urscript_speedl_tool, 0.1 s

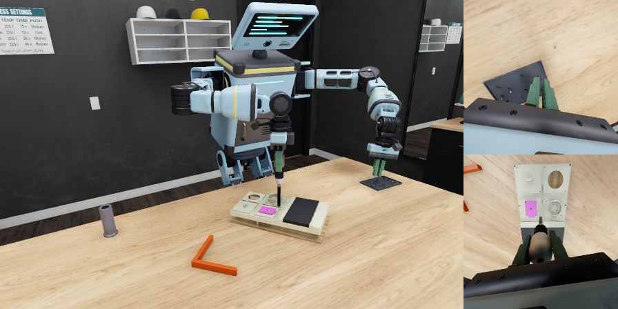R 144 328 860, 0 100 -1, 26 1 97, 34. L 597 469 1085, -15 98 -9, -98 -14 16, 7. Base. Camera 1294, -2 31 95, 100 5 0

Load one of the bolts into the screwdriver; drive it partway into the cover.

speedl(in_tool([0.000, 0.000, 0.000, 0.00, 0.00, 0.00]), a=5) # right
rq_move(255) # right
speedl(in_tool([-0.047, -0.108, 0.048, 0.30, -0.26, -0.39]), a=5) # left
rq_move(235) # left
set_base([0.000, 0.000, 0.00])
